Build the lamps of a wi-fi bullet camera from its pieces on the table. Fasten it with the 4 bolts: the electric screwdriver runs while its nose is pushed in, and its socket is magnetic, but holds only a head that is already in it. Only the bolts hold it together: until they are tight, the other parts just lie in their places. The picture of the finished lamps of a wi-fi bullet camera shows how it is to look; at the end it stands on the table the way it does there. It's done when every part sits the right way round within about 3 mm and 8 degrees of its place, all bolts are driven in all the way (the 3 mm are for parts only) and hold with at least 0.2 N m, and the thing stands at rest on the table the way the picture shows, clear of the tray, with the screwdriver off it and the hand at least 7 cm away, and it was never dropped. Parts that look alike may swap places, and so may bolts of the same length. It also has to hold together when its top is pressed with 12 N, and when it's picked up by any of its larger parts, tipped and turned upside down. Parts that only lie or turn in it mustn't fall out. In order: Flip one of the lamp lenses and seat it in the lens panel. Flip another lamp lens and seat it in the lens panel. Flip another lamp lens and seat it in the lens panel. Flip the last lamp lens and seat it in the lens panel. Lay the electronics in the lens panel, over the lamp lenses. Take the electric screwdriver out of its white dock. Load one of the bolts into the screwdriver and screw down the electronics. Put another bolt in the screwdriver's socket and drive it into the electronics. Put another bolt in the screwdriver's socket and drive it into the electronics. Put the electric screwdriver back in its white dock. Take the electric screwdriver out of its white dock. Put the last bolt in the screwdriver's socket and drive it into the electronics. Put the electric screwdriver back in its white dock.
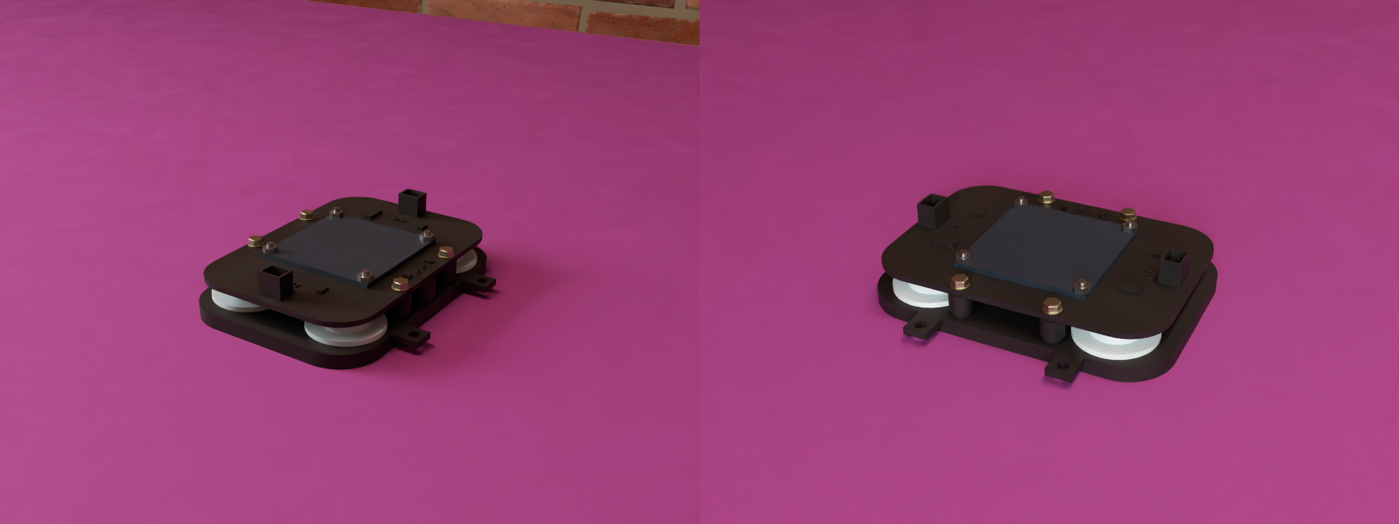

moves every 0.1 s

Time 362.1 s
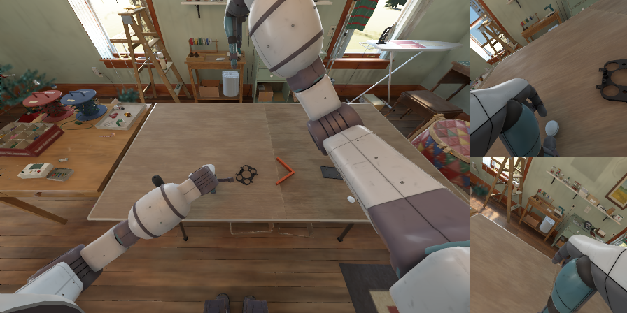C550 R501549409500600500500500600085t521486652i521629653m509554593e571572334 L472677353500600500525500403025t524474634i525410635m509446593e387635257 E500550

L499505504
L499507505e499499503
L499509504
L499510502
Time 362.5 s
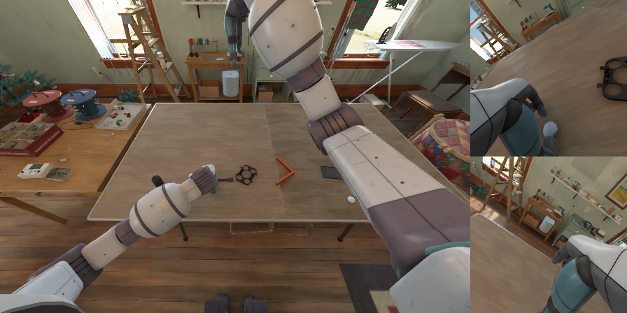C550 R501549409500600500500500600085t521486652i521629653m509554593e571572334 L472680355500600500525500403025t524474634i525410635m509446593e387635257 E500550

L499509501
L499505500
L500503499
hold
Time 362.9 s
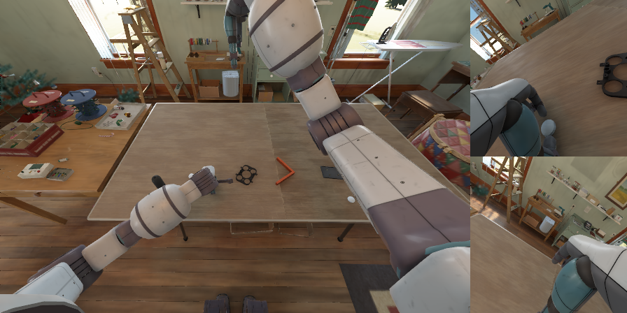C550 R501549409500600500500500600085t521486652i521629653m509554593e571572334 L472682355500600500525500403025t524474634i525410635m509446593e387636257 E500550

hold
Lt500498500i500501500
Lt500495499i500505500
Lt500491499i501508500
Lt500490500i501510500
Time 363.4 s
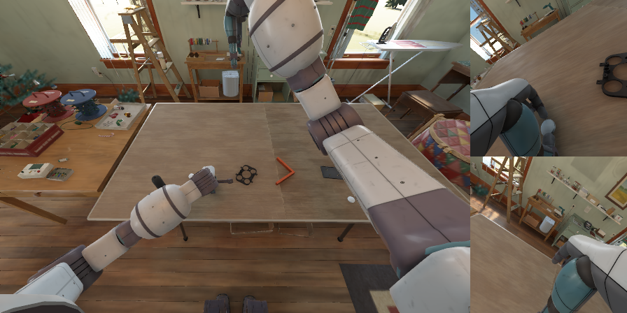C550 R501549409500600500500500600085t521486652i521629653m509554593e571572334 L472682355500600500525500403018t524469633i525415635m509446593e387636257 E500550

Lt500492500i501510500
Lt500495500i500505500
Lt500506499i500501499
Lt501504498i501502498m500500497
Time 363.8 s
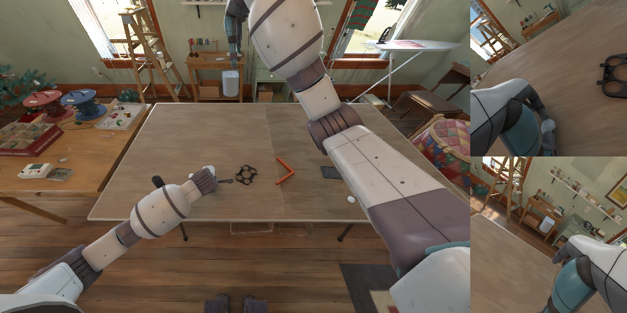C550 R501549409500600500500500600085t521486652i521629653m509554593e571572334 L472682355500600500525500403012t524465634i526420636m509446593e387636257 E500550

Lm500501496
Lt501498499i501504499m500500496
Lm500500496
Lm500500496
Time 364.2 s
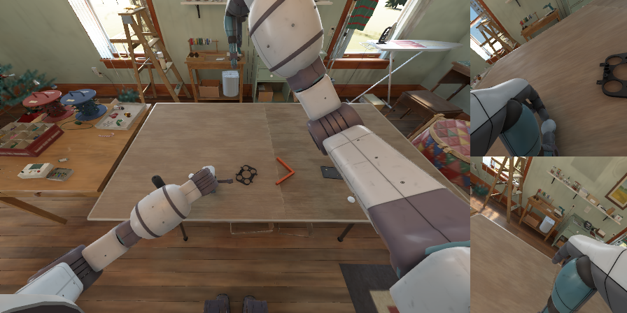C550 R501549409500600500500500600085t521486652i521629653m509554593e571572334 L472682355500600500525500403012t525467632i527423635m509446587e387636257 E500550

Lt500498500i500503499m500500497
hold
Lt499498500
Li500503499
